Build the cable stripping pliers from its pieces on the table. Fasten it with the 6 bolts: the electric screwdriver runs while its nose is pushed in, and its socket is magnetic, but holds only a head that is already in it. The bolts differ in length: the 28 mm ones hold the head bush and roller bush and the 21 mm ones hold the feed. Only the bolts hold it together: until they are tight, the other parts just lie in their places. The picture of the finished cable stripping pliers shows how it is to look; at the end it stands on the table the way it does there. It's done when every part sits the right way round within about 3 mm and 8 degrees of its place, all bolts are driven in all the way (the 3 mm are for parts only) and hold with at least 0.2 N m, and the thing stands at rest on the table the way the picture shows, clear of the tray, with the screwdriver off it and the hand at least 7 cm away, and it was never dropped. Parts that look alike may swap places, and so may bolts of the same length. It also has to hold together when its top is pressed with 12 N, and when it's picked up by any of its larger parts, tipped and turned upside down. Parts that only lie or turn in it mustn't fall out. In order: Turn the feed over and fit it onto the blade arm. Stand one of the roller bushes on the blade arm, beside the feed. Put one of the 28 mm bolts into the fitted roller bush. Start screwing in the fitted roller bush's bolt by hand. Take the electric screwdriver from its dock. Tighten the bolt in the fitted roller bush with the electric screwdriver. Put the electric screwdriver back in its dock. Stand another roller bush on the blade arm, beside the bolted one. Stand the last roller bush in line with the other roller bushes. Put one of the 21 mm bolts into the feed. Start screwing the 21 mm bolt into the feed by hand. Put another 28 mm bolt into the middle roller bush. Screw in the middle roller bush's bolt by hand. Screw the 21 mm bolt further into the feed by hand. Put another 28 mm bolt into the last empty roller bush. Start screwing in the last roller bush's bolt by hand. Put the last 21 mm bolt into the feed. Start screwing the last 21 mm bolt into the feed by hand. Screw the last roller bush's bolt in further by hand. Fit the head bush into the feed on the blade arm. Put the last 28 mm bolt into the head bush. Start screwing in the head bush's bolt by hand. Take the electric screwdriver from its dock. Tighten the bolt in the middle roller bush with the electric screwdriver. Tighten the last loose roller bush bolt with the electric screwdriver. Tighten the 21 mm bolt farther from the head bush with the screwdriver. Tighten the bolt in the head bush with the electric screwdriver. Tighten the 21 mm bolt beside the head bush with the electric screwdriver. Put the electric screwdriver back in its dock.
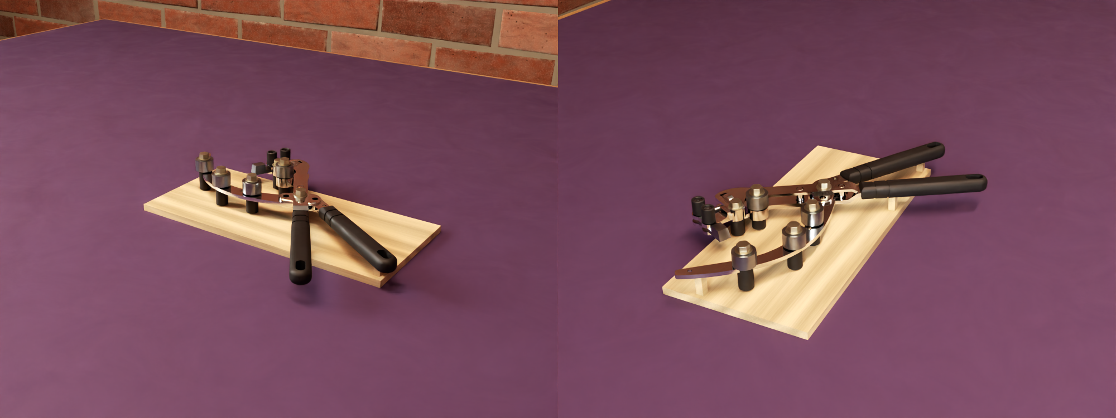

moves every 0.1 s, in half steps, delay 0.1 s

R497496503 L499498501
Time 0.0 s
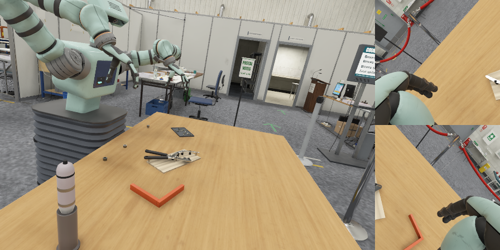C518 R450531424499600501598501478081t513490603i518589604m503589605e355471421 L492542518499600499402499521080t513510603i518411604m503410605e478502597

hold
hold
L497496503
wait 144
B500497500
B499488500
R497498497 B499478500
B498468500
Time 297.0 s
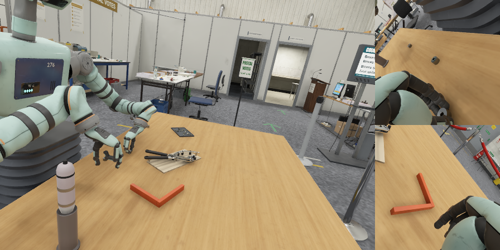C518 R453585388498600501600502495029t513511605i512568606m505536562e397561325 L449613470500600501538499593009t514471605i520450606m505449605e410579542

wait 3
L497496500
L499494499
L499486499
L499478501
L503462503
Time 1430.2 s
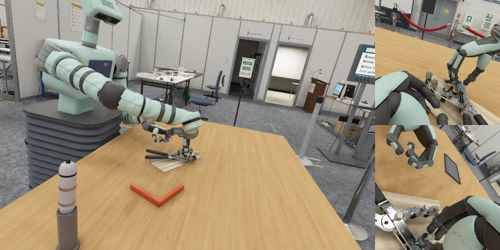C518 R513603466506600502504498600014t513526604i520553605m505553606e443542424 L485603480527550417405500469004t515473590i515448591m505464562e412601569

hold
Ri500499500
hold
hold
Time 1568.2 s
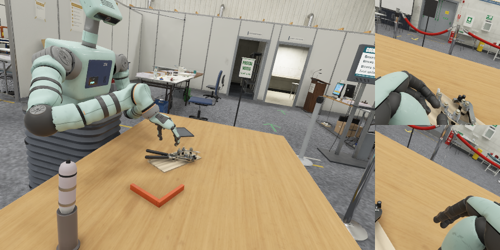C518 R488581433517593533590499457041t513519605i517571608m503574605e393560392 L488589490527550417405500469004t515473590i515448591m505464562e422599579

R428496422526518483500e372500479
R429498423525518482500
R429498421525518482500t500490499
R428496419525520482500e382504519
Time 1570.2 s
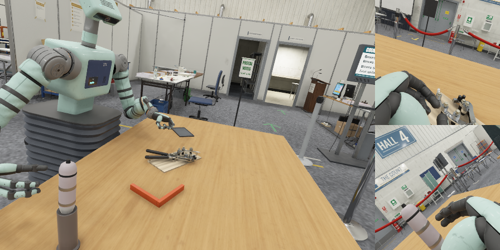C518 R430576347592502539539494408070t513498605i517581605m503581605e343583415 L488589490527550417405500469004t515473590i515448591m505464562e423599579

R508492477504508490500
R501496493
R501498499
hold
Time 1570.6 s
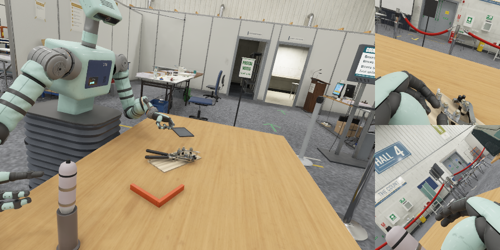C518 R432575340594493533533495406070t513498605i517581605m503581605e350584413 L487589490527550417405500469004t515473590i515448591m505464562e422599579

hold
hold
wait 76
Lt500496500i501504500
R502496504 Lt500496499i501503499
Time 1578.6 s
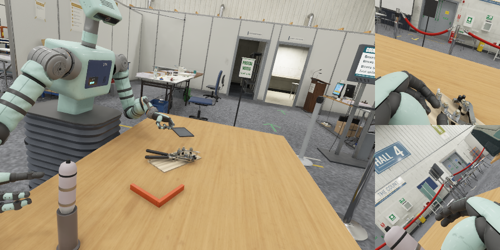C518 R432575340594494533533495406070t513498605i517581605m503581605e350584413 L488589490527550417405500469003t515472590i515449591m505464562e422599579

R510496507 Lt501489495i502509495m500500498
R522498512 Lt502483491i503514491m500500497
R533498517 Lt502483489i503515490
R540498521499502499500 Lt502486492i502511494m500500497
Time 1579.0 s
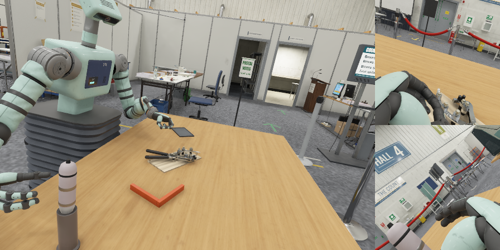C518 R437575342594494533533495406070t513498605i517581605m503581605e352585413 L488589490527550417405500469000t515464588i516456588m505464560e422599579

R545498520 Lt499505503i499497504m500500499
R546498518500500500500 Lt499504502i499497503m500500502
R547496517 Lm500500502
R547496517 Lt500502501m500500502
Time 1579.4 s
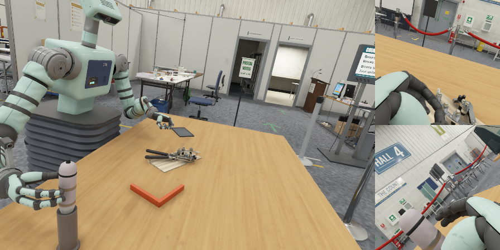C518 R447576345594493532532494405070t513498605i517581605m503581605e356587414 L488589490527550417405500469000t515467590i516454591m505464560e422599579

R544494517 Lm500500502
R535496516
R526496513
R520496511
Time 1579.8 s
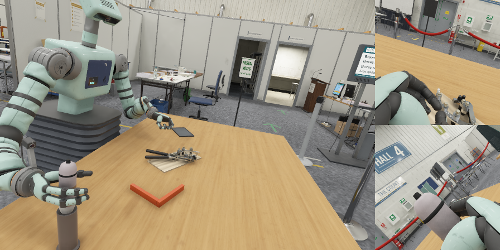C518 R456576348594493532532494405070t513498605i517581605m503581605e360587413 L488589490527550417405500469000t515468590i515453592m505464562e422599579

R514494508
R506494505
R502496504
hold
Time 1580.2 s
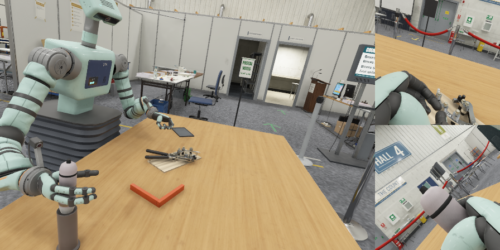C518 R458576349594493532532494405070t513498605i517581605m503581605e362588413 L487589490527550417405500469000t515469591i515453592m505464562e422599579

hold
R502496504
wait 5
Rt502506501i500487500m500495499
Rt508517501i500464489m500474493
Rt512538494i500454464m501459475
Rt513547484i500469452m501460458
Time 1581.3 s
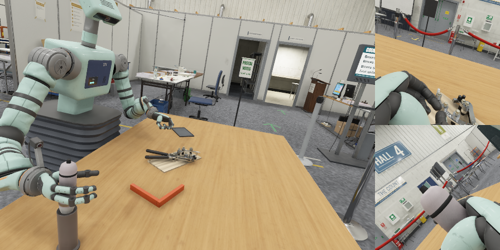C518 R458576349594493532532494405040t517508606i517555601m503565602e362588413 L487589490527550417405500469000t515469591i515453592m505464562e422599579

Ri500490463m501478457
Rt504521488i500500483
Rt502508493i500502487m500499486
Rt502508493i500504487m500501486
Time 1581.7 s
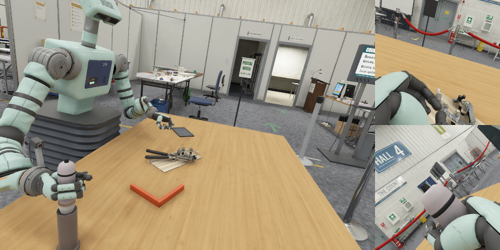C518 R459576349594494532532494405000t528547592i517532566m504533566e362587413 L488589490527550417405500469000t515469591i515453592m505464562e422599579

Rt501508494i500505486m500502485
R499496504t501506496i500506486m500503485
Rt500505496i500506485m500504484
Rt499506495i500507484m500505484
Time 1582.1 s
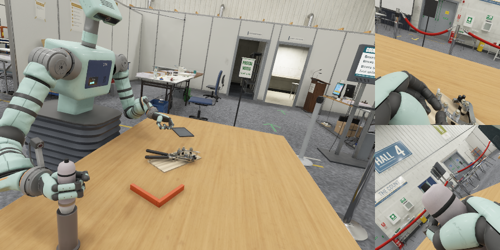C518 R459576349594494533532494406000t529551588i517531565m504532565e363588413 L488589490527550417405500469000t515469591i515453592m505464562e422599579

Rt499506495i500508483m500506485
Rt499506496m500506482
Rt499506496i501508483m500507482
Rm500508483
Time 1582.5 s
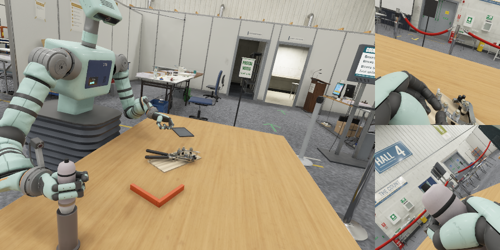C518 R459576349594493533532494406000t529553586i516531564m504531564e363588413 L488589490527550417405500469000t515469591i515453592m505464562e422599579

Rt499507497i501508482m500508481
Rm500508482
Rt499507496m500508481
Rt499508495i501507482
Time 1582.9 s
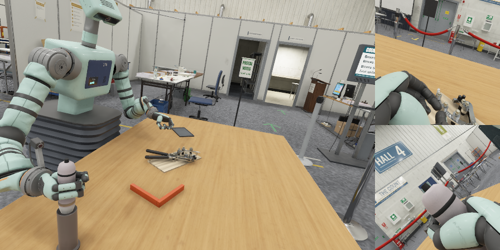C518 R459575349594493533532493406000t529553587i517530564m504531564e363588413 L488589490527550417405500469000t515469591i515453592m505464562e422599579

R496492504
R496486504t499509494m500508481
R496476504i500507481
R497464503t499509494m500508480
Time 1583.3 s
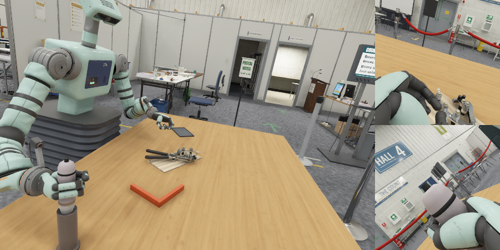C518 R459574349594493533532494406000t529553586i517530564m504530563e362587412 L488589490527550418405500469000t515469591i515453592m505464562e422599579

R497456500t499509494
R499444499503500503500
R500432497504500501500t498510494i501507481m500509480
R497426497504502501500m500509479
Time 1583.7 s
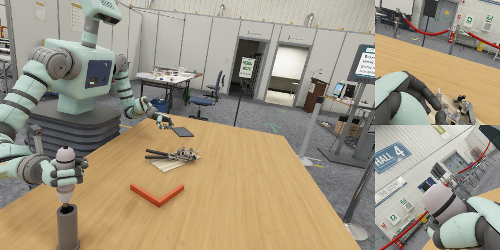C518 R459564349594493532532496405000t529554586i516530563m504529562e356579405 L488589490527550417405500469000t515469591i515453592m505464562e422599579

R496422499503500503500t498510493
R497428500503500503500i500507480
R497440500504500501500
R497460500
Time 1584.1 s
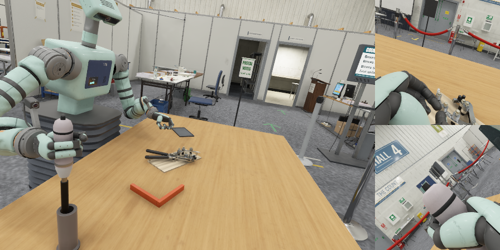C518 R459549348594492532532499405000t529554586i516529563m504528561e348562395 L488589490527550417405500469000t515469591i515453592m505464562e422599579

R499478501
Rt498510493i501507480
hold
Ri501507479
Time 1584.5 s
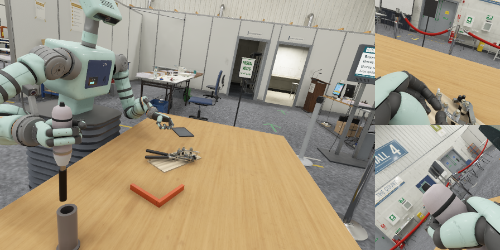C518 R459546347594492532532500405000t530554586i516529563m504528561e348559393 L488589490527550417405500469000t515469591i515453592m505464562e422599579

Rt497510492
Rm501510480
hold
hold
hold
Ri501507479
Rt498510494
Rm500510480
hold
hold
Rt497510493m500510481
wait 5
Rt497510492
hold
hold
Rt497510493
Rm499510481
hold
Ri500507479
hold
hold
Rt498510494
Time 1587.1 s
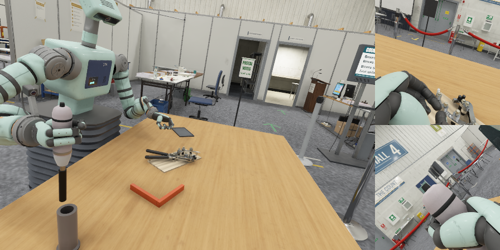C518 R459546348594492532532500405000t529555586i516529562m505528561e348559393 L488589490527550417405500469000t515469591i515453592m505464562e422599579

Rm500510482
hold
Rm501510482
Ri501507479
hold
Rt498510492
hold
hold
hold
hold
hold
hold
Rt498509494
hold
hold
hold
hold
Rt498509495i501507479
hold
Rm500510482
hold
hold
hold
hold
hold
hold
Rt498509493
hold
Rt499509493m499511483
hold
hold
Rt498509495
hold
Rm500510482
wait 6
Rm501510482
hold
hold
hold
hold
hold
Rm500510482
hold
Rt498510493
hold
hold
Rm499510482
hold
hold
hold
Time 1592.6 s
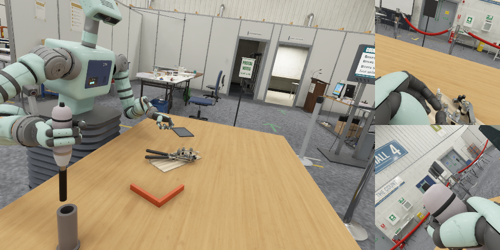C518 R459546348594492532532500405000t530555586i516529562m504528561e348559393 L488589490527550417405500469000t515469591i515453592m505464562e422599579

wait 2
R500494506
R500494511499498501500m500510482 L501498501501502501500
R508496529499494501500 L507498501504510501500
R517498549500488500500 L516498501510516501500
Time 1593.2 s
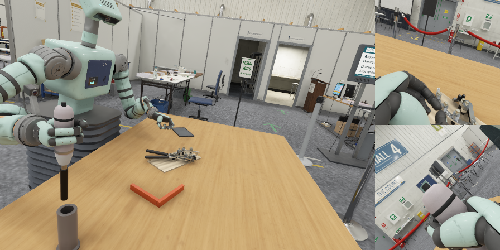C518 R460546350594493534534500406000t530555586i516529562m504528561e347558393 L488590490524551417404500473000t515469591i515453592m505464562e425598580

R525498570500482500500 L521498501514522502500
R530498585499480499500 L524498498516528504500e570462524
R532498592499480499500e510500498 L525498496519530504500
R532500592499478501500e513498495 L527498498520530502500
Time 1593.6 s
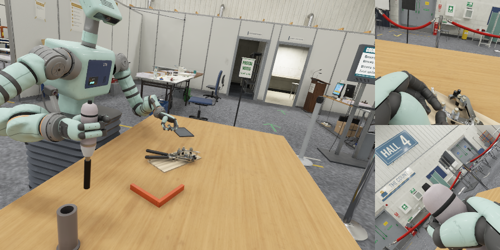C518 R466547365589491545545499411000t530555586i516529562m504528561e348560393 L493590489509560421401500489000t515468591i515453592m505464562e434593584

R532500592499476501500m501510482e518504495 L528496496518532501500
R532500592499478499500 L528496496517532499500
R532502592499478499500 L528496496518530498500
R530500591497478500500 L527498498520530496500
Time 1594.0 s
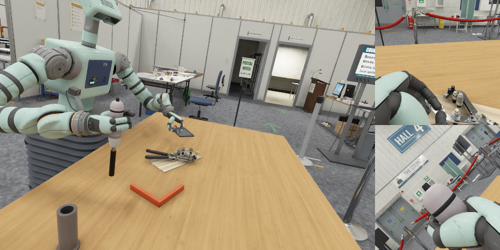C518 R474548388579491560560498420000t531555586i516529562m505528561e353560392 L499591487489573432401500515000t515468591i515453592m505464562e453579588

R532500592497478500500 L524498498518530495500
R533500594500476500500 L524496498518530495500
R535502592500476500500m500510482 L525498496518530495500
R533502594497478500500 L527500498517530494500
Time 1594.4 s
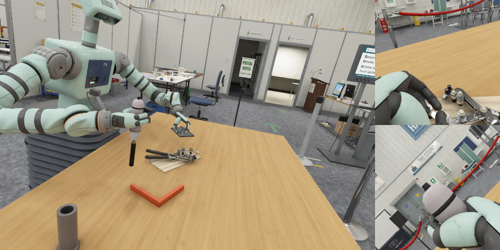C518 R481550409568490573573498432000t531555586i516529562m505528561e362561391 L505592486478582447407500538000t515468591i515453592m505464562e462568586

R532502595497478500500 L525498496515530492500
R530502594497478500500 L527496495517530491500
R532504592500478500500 L525498493515530490500
R533504591500478500500 L524498495514530488500
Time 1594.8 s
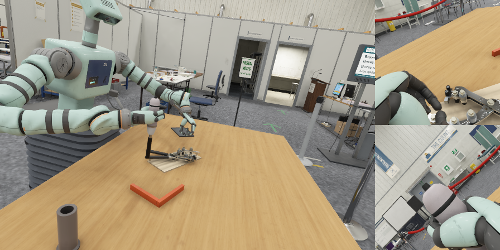C518 R489551430555489583583497445000t531555586i516529562m505528561e374561390 L511593485473589463419500558000t515468591i515453592m505464562e468560581

R532504592497478500500i500508479m499511482 L523498496515530487500
R532502592497478500500 L523500496515530487500
R532502592499478499500e571534533 L522500494512530487500
R535502592499478499500 L522500494511528485500
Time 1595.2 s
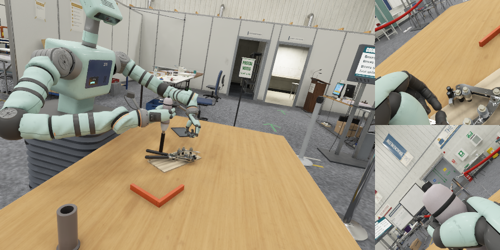C518 R496553450540489591591496459000t530555586i516529562m504528561e389567395 L516594484475595479435500576000t515468591i515453592m505464562e471555573

R535502592497478500500i501508479 L517506497509522487500
R535504592497478500500m500511483 L510514501507516490500
R532502592499480499500t498509494 L504520504503510494500
R530500594499480499500 L500520503
